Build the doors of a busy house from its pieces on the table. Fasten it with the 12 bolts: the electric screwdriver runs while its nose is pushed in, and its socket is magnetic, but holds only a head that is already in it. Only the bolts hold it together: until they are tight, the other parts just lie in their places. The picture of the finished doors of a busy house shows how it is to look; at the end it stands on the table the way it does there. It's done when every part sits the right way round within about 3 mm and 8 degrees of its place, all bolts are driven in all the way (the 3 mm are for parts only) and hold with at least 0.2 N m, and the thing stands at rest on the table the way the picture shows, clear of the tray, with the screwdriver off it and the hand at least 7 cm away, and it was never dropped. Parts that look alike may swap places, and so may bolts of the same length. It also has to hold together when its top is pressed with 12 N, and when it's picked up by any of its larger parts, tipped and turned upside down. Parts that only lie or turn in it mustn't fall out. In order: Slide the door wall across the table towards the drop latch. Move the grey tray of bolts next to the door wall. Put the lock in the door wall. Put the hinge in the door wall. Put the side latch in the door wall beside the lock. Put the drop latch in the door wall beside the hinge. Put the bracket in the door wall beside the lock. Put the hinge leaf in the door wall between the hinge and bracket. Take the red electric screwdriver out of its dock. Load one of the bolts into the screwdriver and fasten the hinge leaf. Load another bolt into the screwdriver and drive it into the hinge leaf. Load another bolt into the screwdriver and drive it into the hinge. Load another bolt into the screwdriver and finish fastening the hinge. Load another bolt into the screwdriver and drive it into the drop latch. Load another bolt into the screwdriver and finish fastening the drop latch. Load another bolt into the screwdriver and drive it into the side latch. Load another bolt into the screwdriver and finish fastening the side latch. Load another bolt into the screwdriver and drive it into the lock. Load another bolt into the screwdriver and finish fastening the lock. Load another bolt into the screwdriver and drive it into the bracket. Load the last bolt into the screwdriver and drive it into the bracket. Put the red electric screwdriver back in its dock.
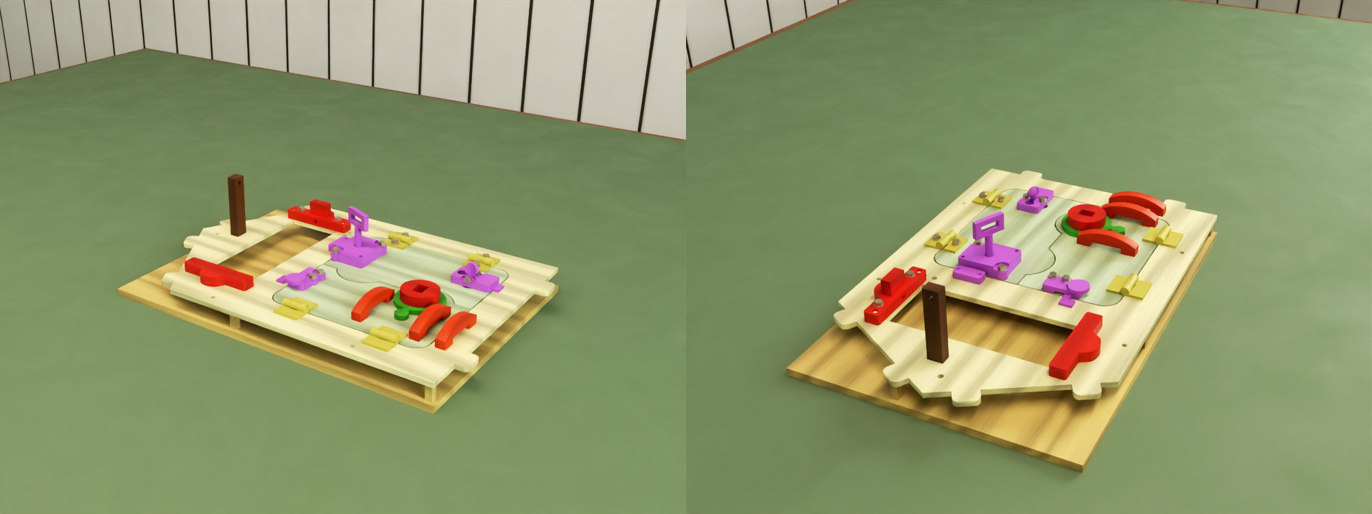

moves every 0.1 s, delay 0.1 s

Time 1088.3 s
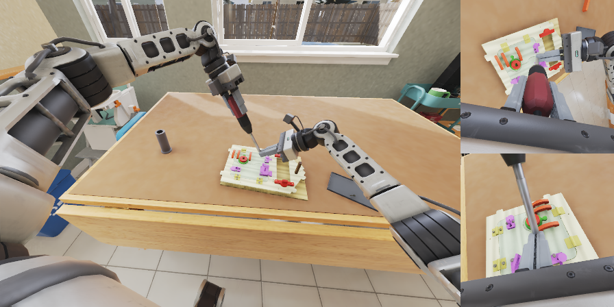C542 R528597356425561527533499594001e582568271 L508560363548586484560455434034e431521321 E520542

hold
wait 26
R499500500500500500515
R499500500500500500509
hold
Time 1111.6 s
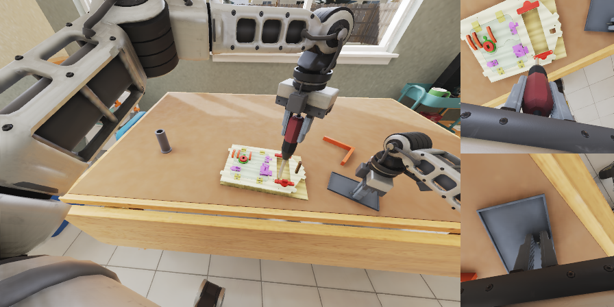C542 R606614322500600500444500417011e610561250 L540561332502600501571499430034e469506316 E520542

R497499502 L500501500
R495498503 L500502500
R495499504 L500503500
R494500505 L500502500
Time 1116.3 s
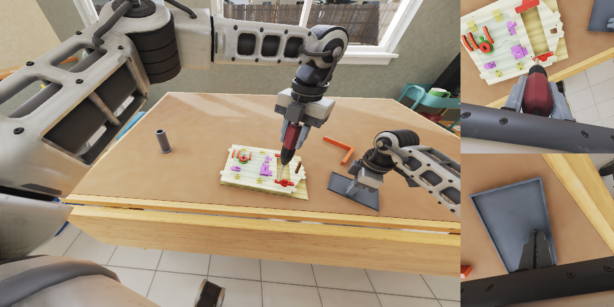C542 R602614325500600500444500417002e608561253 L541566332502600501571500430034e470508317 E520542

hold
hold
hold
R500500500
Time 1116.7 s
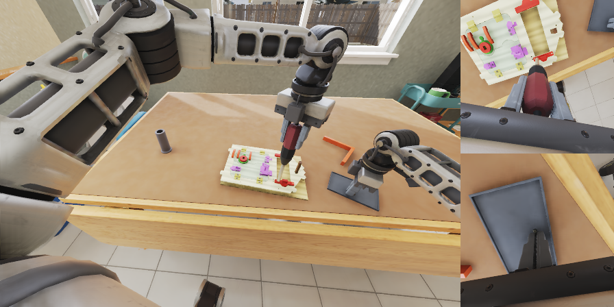C542 R602614325500600500444500417002e608561253 L541566332502600501571500430034e470508317 E520542

R500493500
R501484500500499500500 L499504500
R497479502502491501500 L499504500500500500500
R491481504504479503500
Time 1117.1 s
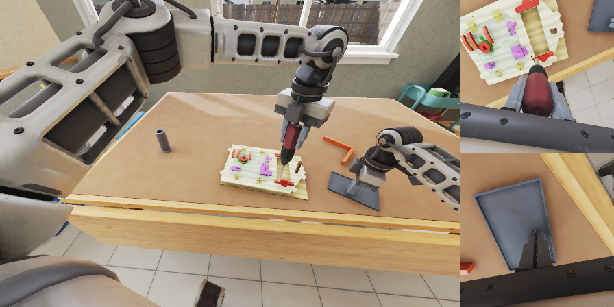C542 R602611325500600500444500417002e608560253 L541566332502600501571500430034e470508317 E520542

R486488505506469505500 L500504500
R482495505507463506500
R480499505508460506500 L500504500
R480499505508460506500 L500505500
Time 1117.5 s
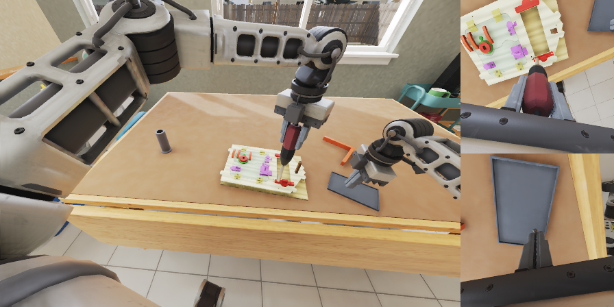C542 R596605327492599507483505402002e610559252 L541567332502600501571499430034e470508317 E520542

R480498505509460506500
R480498506511459505500
R480499506513460504500
R480499506514461503500
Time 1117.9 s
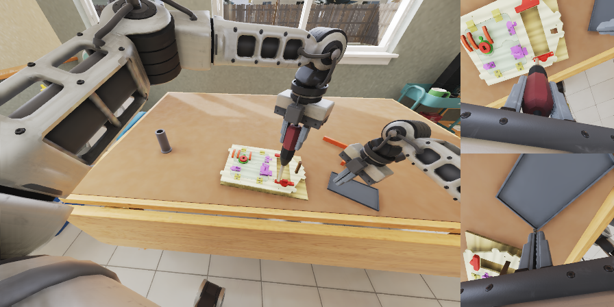C542 R587604329478597512541520411002e610559251 L541567332502600501571499430034e470508317 E520542

R481499506515461503500
R481498506516461503500 L499505500
R481498506518462502500
R480498505519463502500 L500505500
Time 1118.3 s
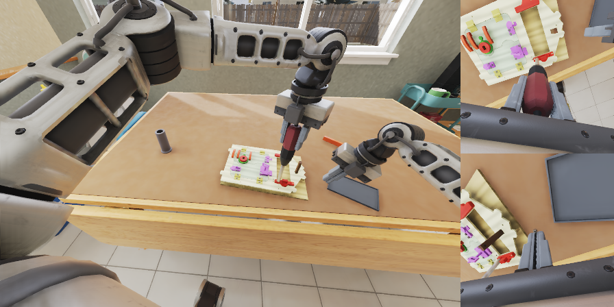C542 R579604331465592516581538455002e609561251 L541567332502600501571499430034e470508317 E520542

R480498504520463501500
R480498505521463501500 L500505500
R481498505522464500500 L500505500
R482498505524466500500
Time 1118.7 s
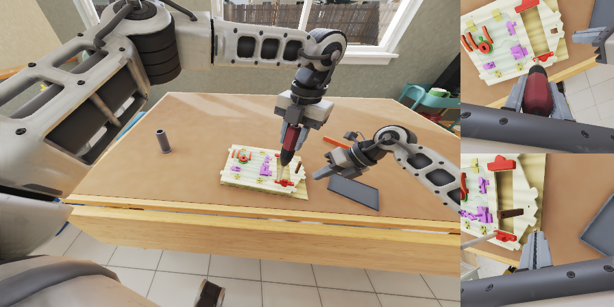C542 R569602334452585521587543525002e608564251 L541567332502600501571500430034e470509317 E520542

R481498505525467500500e494511499 L500505500
R481498505526467500500
R481499505525468499500
R483500505524471499500
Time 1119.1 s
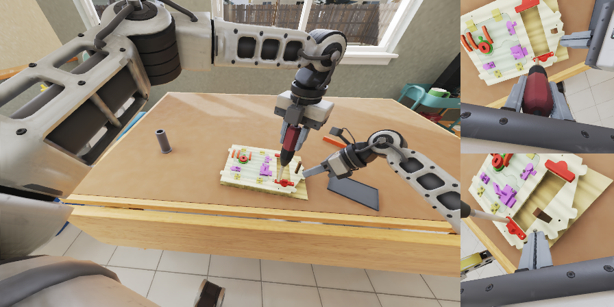C542 R562602335442578524565526571002e606567251 L541568332502600501571500430034e470509317 E520542

R486504503519477500500 L500506500
R492509502513484500500
R495511501507491500500
R499513501
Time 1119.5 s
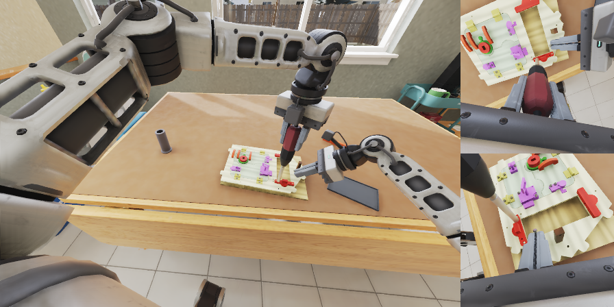C542 R556603337434571524536502593002e603570252 L541568332501600501571500430034e470509317 E520542

R500511500
R500509501
R500505501
hold
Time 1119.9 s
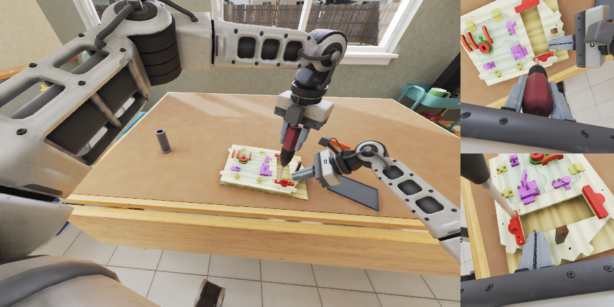C542 R555607337433570524533500594002e601572253 L541568332501600501571500430034e470509317 E520542

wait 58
L500504500
L500500501
L500494501
L500490500
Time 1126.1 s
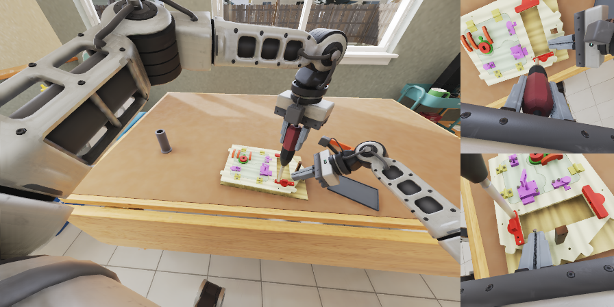C542 R555607337433570524533500594002e601572252 L541567332501600501571500430034e470508317 E520542

L499482500
L498471501
L494470506499500498500
L483477516498500493500e475492504
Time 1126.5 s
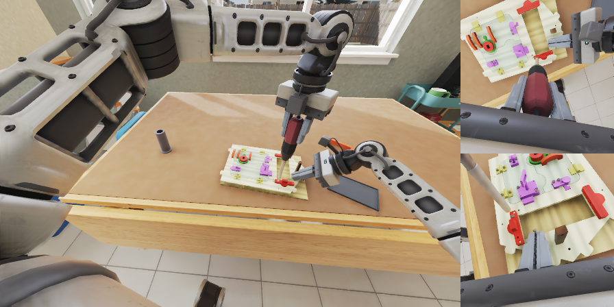C542 R555607337433570524533500594002e601572252 L540560332501600501571500430034e470505316 E520542

R501500500 L472486526496499489500
R504492499 L466493530495499487500
R504482499 L465497530495500487500
R502473501 L464497530496500487500
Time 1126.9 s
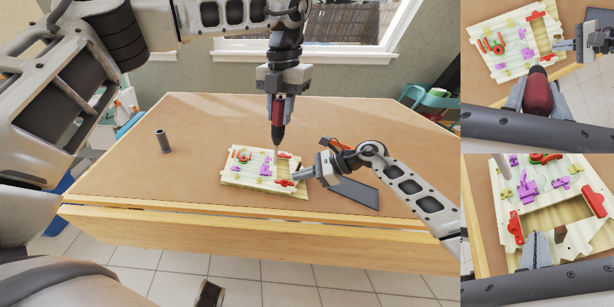C542 R556606336433571524533500594002e602571252 L530553342516599496571486431034e454505318 E520542

R497467504 L463497530496500487500
R491461507 L463497530495500487500
R486459510 L466498529495500488500
R481461513 L470499526496500489500
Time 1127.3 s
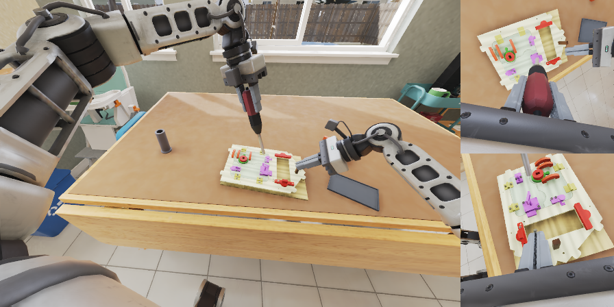C542 R555592338433571524534500594002e603566255 L514552355535593489566467432034e437512320 E520542

R475469517 L478503520497499491500
R468483523 L490509510498499494500
R465499526 L499511502
R466515524 L502506499
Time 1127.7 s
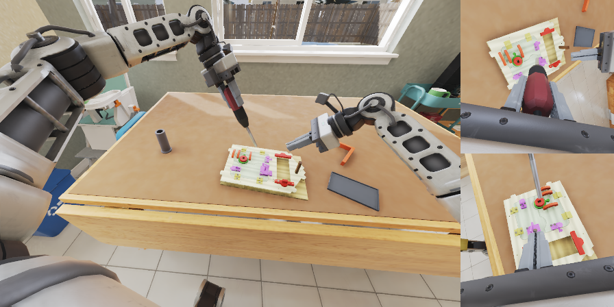C542 R544579346433571523533500594002e597559265 L505554364547587485561456435034e430518320 E520542

R472525519
R478532514 L500499500500500499500
R485532511
R489526507
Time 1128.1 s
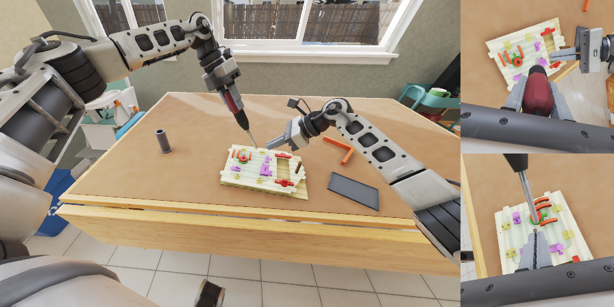C542 R530591355433571523533500594002e584561273 L505556364548587485561455434034e430519320 E520542

R493518504 L500498499
hold
R500502501
hold
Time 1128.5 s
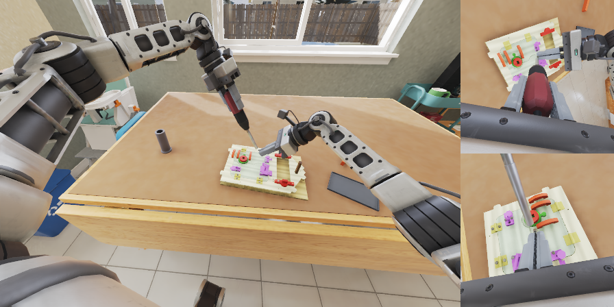C542 R528597357433571524533500594002e581563274 L505556364548587485561455434034e430519320 E520542

hold
hold
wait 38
L502499500
L503501501e504497501
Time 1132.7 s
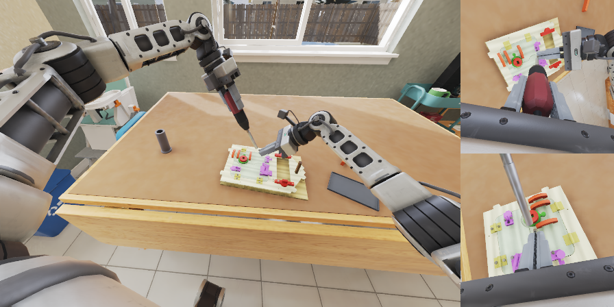C542 R528597357433571524533500594002e581563274 L505556364548587485561455434034e430519320 E520542

L505502502
L505501502
R500499499 L504501500
L503502499
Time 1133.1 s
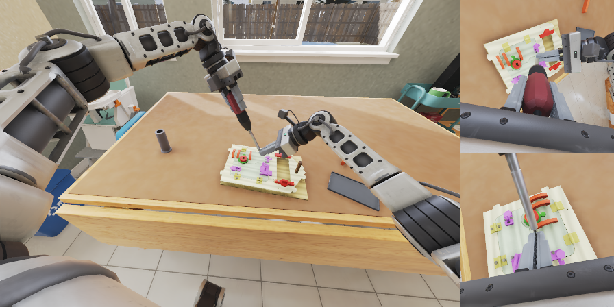C542 R528596357433571524533500594002e581563274 L507557364548587485561455434034e432519321 E520542

L502502499
L500502499
L499502499
L498502500
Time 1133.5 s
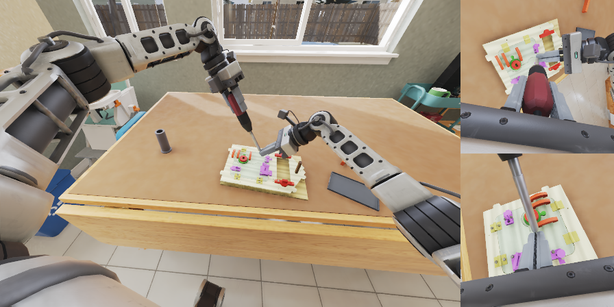C542 R528597357434571524534500594002e582563274 L507558364548587485561455434034e432519321 E520542

L498502501
L498502501
R500498501501500503500
R499498500502500507500 L502501500
